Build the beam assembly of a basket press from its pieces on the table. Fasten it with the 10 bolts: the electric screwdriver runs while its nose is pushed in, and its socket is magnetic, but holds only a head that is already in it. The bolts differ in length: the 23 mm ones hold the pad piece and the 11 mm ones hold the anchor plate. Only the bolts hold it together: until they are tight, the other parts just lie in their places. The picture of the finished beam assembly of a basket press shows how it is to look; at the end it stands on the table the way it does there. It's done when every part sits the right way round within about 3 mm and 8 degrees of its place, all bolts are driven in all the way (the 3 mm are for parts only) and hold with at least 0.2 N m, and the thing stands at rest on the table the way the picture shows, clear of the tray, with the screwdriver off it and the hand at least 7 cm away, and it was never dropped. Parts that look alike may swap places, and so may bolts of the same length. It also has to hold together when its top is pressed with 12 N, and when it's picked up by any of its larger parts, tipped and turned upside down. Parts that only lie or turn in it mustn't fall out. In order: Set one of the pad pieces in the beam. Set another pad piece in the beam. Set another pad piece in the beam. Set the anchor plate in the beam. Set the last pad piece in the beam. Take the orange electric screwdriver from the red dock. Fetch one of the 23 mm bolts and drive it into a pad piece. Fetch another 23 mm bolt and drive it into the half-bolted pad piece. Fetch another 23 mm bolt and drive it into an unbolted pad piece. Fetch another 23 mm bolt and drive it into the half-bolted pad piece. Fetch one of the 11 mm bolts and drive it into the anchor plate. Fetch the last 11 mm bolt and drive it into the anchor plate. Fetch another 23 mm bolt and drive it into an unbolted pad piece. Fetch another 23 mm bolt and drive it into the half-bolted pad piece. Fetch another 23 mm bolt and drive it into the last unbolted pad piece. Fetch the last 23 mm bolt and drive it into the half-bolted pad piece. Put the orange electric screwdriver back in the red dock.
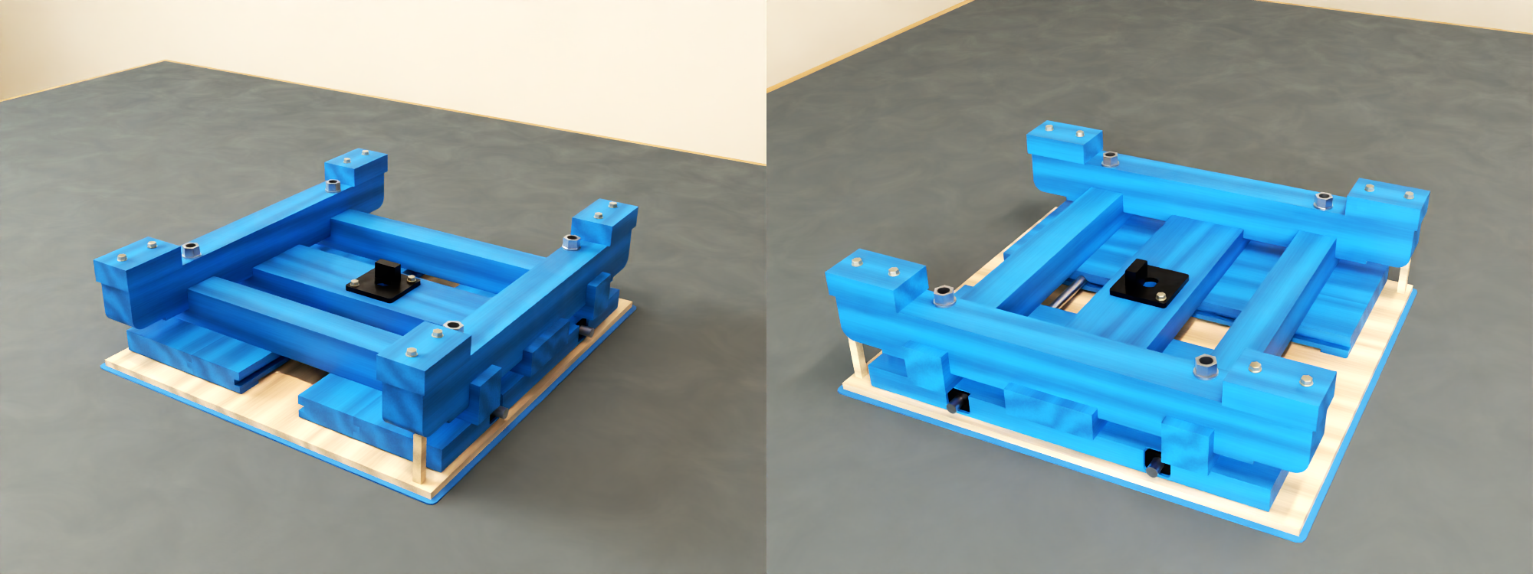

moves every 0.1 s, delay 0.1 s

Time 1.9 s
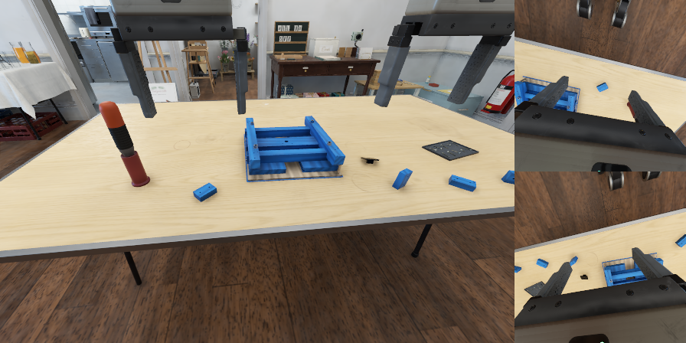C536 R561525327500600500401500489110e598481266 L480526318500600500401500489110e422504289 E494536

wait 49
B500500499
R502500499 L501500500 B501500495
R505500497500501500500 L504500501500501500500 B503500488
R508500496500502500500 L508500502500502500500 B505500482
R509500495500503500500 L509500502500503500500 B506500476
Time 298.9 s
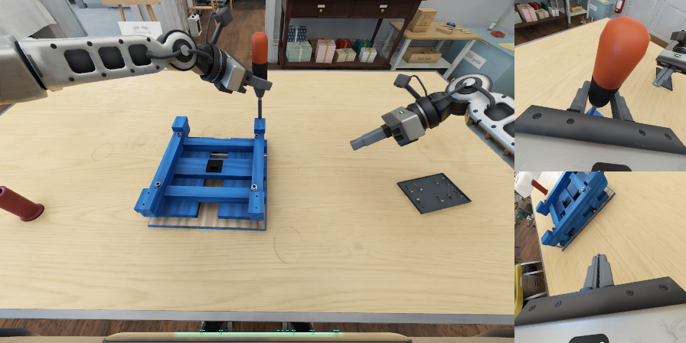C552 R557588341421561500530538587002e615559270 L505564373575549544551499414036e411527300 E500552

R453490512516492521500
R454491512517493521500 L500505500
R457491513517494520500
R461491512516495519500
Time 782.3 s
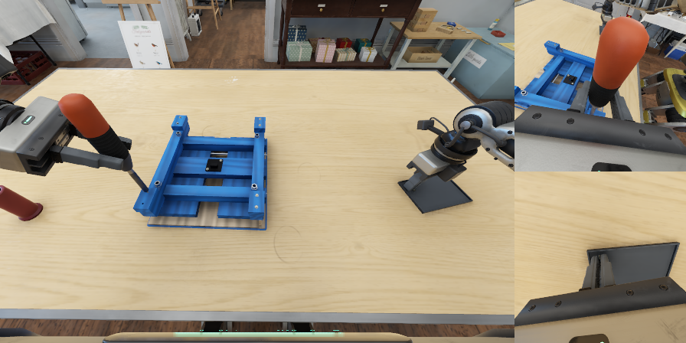C552 R604612324500600500594500535005e623556254 L446562308588548507508500400036e371528237 E500552

R501501496
R501500496
hold
hold
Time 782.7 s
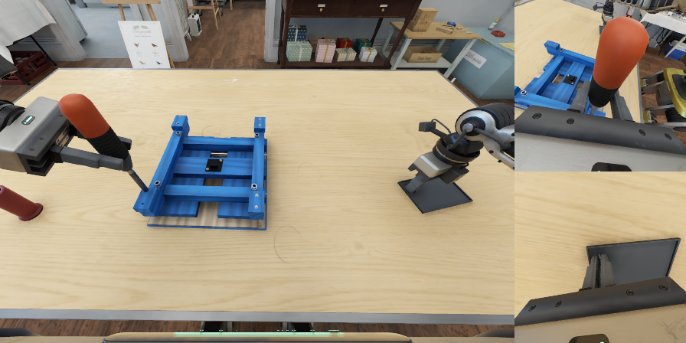C552 R604612322500600500594500535005e623555253 L446562308588548507508500400036e371528237 E500552

R501500500500500500495
hold
hold
hold
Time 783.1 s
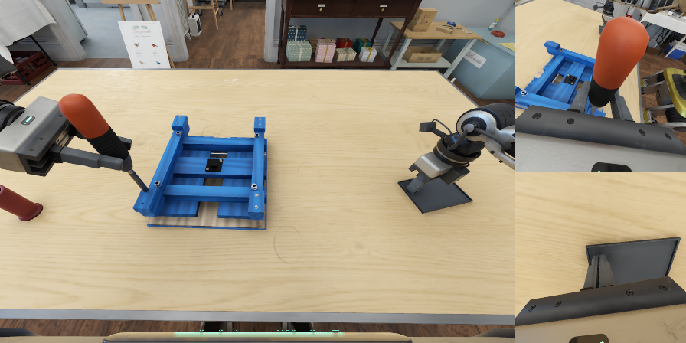C552 R605612322500600500594500535002e623555252 L446562308588548507508500400036e371528237 E500552

hold
R499496501
R499492501
R500490500
R500491500
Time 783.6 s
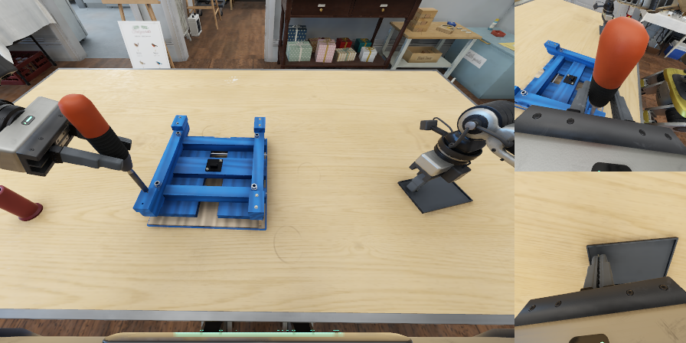C552 R604611322500600500594500535002e623554253 L446562308588548507508500400036e371528237 E500552

R499495500 L500501500
hold
R500500500
hold
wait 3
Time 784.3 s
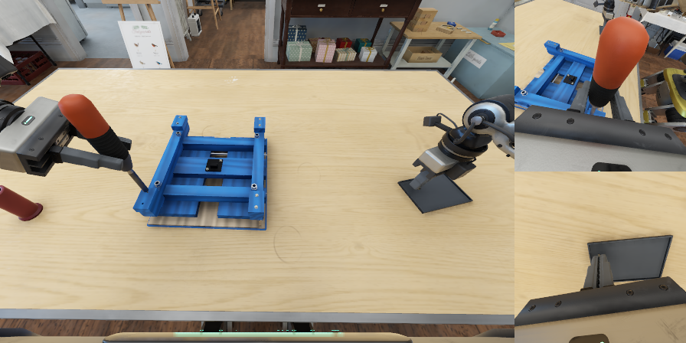C552 R604608322500600500594500535002e624553253 L446562308588548507508500400036e371528237 E500552

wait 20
R499498501500501500500 L500502500
R497496501500502501500 L500503500
R493494503499504504500 L500505500
R488491505498507506500 L500506500
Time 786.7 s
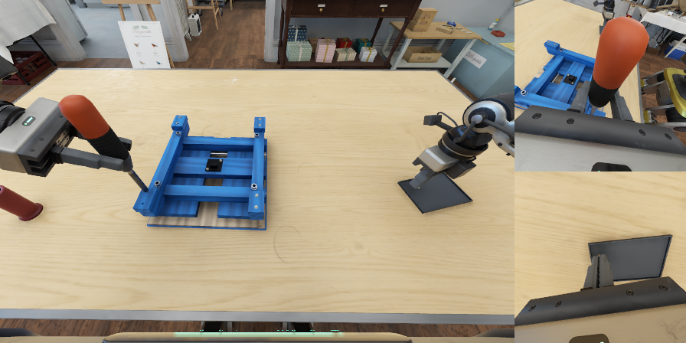C552 R604607322499600500594501534002e624553253 L446563308588548507508500400036e371528237 E500552

R481489507497511509500 L500505500
R474487508495515512500 L500505500
R469485510493518515500
R465485512492520517500
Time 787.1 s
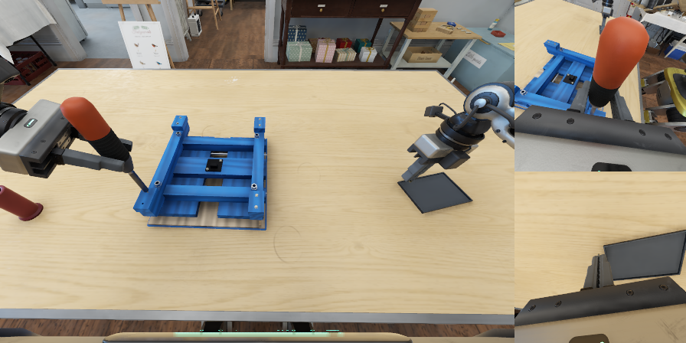C552 R596603325485599496597515517002e621556258 L445563308588547507508500400036e371529237 E500552

R463485512491521517500e485514517
R462485512489521517500
R462487511487520517500
R462488511486520517500
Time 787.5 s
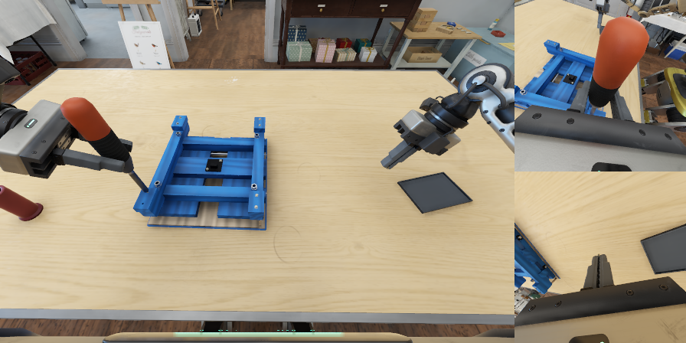C552 R579596330458590492590540483002e615562265 L445564308588547507508500400036e371529237 E500552

R463487511485519516500
R463488511483517516500
R463489511482516516500
R463489512481516516500 L501504500
